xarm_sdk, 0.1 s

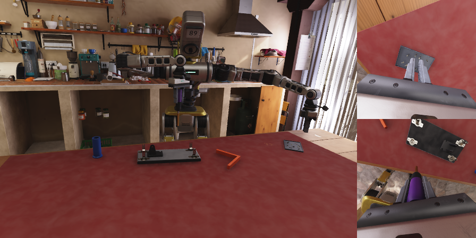R 337 -74 1027, -1 0 -100, 64 -77 0, 30. L 334 667 868, 0 -1 -100, 96 -28 0, 10. Base. Camera 1499 -140 1274, -96 6 -29, 5 100 3
right.set_servo_cartesian([337.1, -74.4, 1027.3, -179.9, 0.4, 39.4])
right.set_gripper_position(233)
left.set_servo_cartesian([334.5, 666.7, 867.8, 179.9, 0.4, 73.9])
left.set_gripper_position(77)
base.move(0.0, 0.0, 0.0)

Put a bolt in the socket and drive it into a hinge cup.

right.set_servo_cartesian([323.3, -27.8, 1028.3, -179.9, 0.0, 45.7])
right.set_gripper_position(0)
left.set_servo_cartesian([334.4, 666.7, 867.9, 179.9, 0.5, 73.9])
base.move(-0.2, 0.0, 0.0)
